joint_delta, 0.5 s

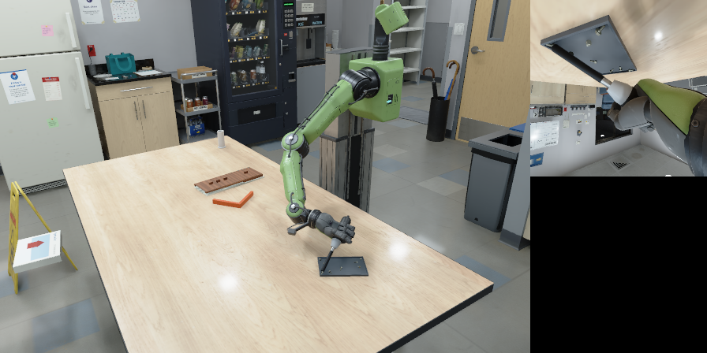R joints -17 55 58 54 -95, 447 -556 114, 89 -6 45, 40 58 -71, 0, tips 35 64 102, 20 38 68, 6 37 67, -10 33 62. Torso joints 683. Base. Camera 1184 -1372 778, -76 52 -40, 58 82 -4

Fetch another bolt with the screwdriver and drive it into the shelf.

R511494486508499500t500501499i501507490m499509491r499510493 B500500500
